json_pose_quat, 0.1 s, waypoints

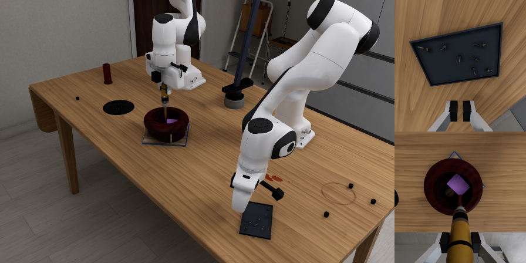R 450 25 229, 1 0 -100, 0 100 0, 29. L 538 559 69, 2 -5 -100, 90 43 0, 7. Camera 1236 1090 859, -57 -63 -53, -75 66 3
{"right": {"position": [0.450, 0.025, 0.229], "rotation": [0.005, -0.002, 1.000, 0.002], "gripper": 0.029}, "left": {"position": [0.538, 0.559, 0.069], "rotation": [0.022, 0.535, 0.844, -0.014], "gripper": 0.007}}

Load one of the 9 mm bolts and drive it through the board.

{"right": {"position": [0.451, 0.026, 0.229], "rotation": [0.004, -0.003, 1.000, 0.000], "gripper": 0.000}, "left": {"position": [0.539, 0.558, 0.070], "rotation": [0.022, 0.530, 0.847, -0.016], "gripper": 0.009}}
